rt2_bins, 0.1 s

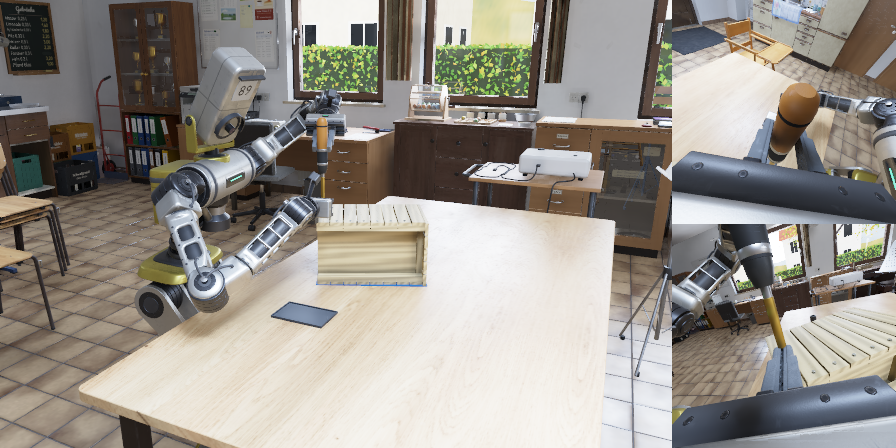R 364 25 252, -1 99 -12, 100 1 0, 2. L 365 28 410, 15 -85 -50, -98 -18 0, 30. Base. Camera 846 -1460 662, -27 92 -29, 96 28 0

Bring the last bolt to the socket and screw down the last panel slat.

0 128 128 128 128 128 128 254 128 128 129 128 128 128 254 128 128 128
